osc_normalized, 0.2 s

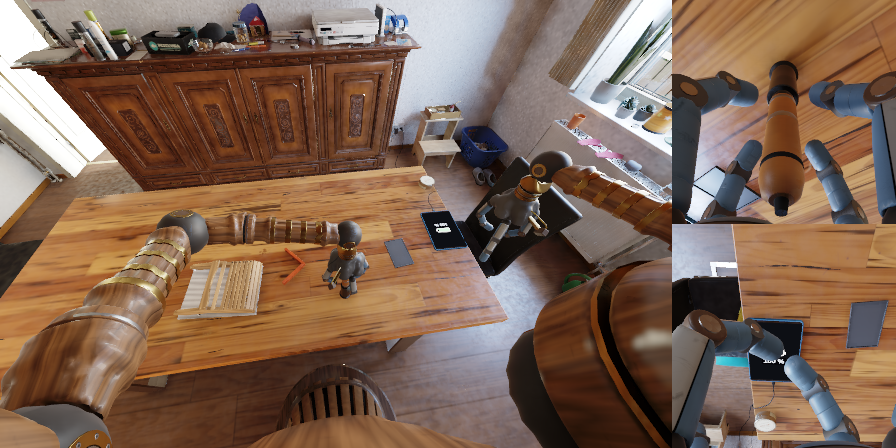R 518 -632 318, 0 -1 -100, 70 71 0, 9, tips 0 -15 163, 146 0 158, 0 14 163, -146 0 158. L 495 -107 148, -1 -1 -100, -17 99 0, 70, tips 0 45 179, 45 0 179, 0 -45 179, -45 1 178. Base. Camera 111 -15 992, 61 -9 -79, -14 -99 0

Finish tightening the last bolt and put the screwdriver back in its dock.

[0.000, 0.000, 0.000, 0.000, 0.000, 0.000, 0.90, 0.000, 0.000, 0.000, 0.000, 0.000, 0.000, 0.000, 0.000, 0.000, 0.000, 0.000, 0.000, 0.003, 0.005, 0.220, 0.005, -0.003, 0.000, 0.28, 0.000, 0.000, 0.000, 0.000, 0.000, 0.000, 0.000, 0.000, 0.000, 0.000, 0.000, 0.000, 0.000, 0.000, 0.000]
